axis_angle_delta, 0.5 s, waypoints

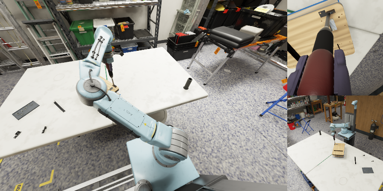R 603 185 274, -5 7 -100, -89 -46 1, 34. Base. Camera 11 159 671, 59 -21 -78, -34 -94 0

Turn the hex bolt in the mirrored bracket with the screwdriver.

position: 1.5 -0.9 -0.2; rotation: 0.03 -0.06 1.00 63.2; gripper: 2.4
base: 0.0 0.0 0.0
